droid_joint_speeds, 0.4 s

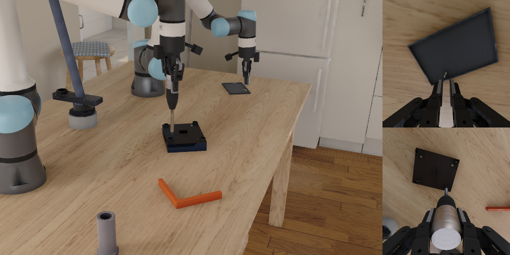R joints 32 -3 111 108 90 -13, 374 -67 225, 0 0 -100, 71 -71 0, 37. L joints -46 6 133 142 88 -38, 449 613 56, 6 1 -100, -14 99 0, 12. Camera 890 -1310 658, -31 86 -39, 94 35 2

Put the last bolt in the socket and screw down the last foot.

[0.00, 0.00, 0.02, 0.01, 0.00, 0.00, 0.68, -0.01, 0.00, 0.02, 0.02, 0.00, -0.01, 0.86]
